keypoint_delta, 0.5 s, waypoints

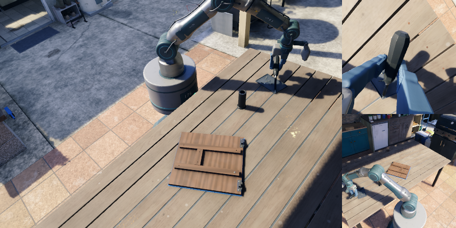R 480 953 1185, -7 99 11, 97 9 -22, 29. Base. Camera 1770, -11 72 69, 99 15 0

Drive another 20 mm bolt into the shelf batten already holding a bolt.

R460498509611503471553484478 B500500500
